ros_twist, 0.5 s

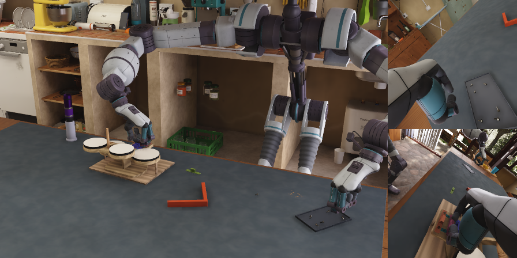R 634 -438 834, 0 0 -100, 10 100 0, 2, tips 24 42 133, 27 74 135, 8 55 83. L 781 362 830, 0 0 -100, -91 42 0, 0, tips 24 -44 134, 27 -72 136, 9 -54 93. Base. Camera 2017 472 1547, -84 -41 -37, -44 90 0

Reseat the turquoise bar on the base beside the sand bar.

right_twist: {linear: {x: 0.000, y: 0.000, z: 0.000}, angular: {x: 0.00, y: 0.00, z: 0.00}}
right_gripper: {position: 0.000}
right_thumb: {thumb_x: 0.000, thumb_y: 0.000, thumb_z: 0.000}
right_index: {index_x: 0.000, index_y: 0.000, index_z: 0.000}
right_middle: {middle_x: 0.000, middle_y: 0.000, middle_z: 0.000}
left_twist: {linear: {x: 0.000, y: 0.000, z: 0.000}, angular: {x: 0.00, y: 0.00, z: 0.00}}
left_gripper: {position: 0.000}
left_thumb: {thumb_x: 0.000, thumb_y: 0.000, thumb_z: 0.000}
left_index: {index_x: 0.000, index_y: 0.000, index_z: 0.000}
left_middle: {middle_x: 0.000, middle_y: 0.000, middle_z: 0.000}
cmd_vel: {linear: {x: 0.000, y: 0.000}, angular: {z: 0.000}}
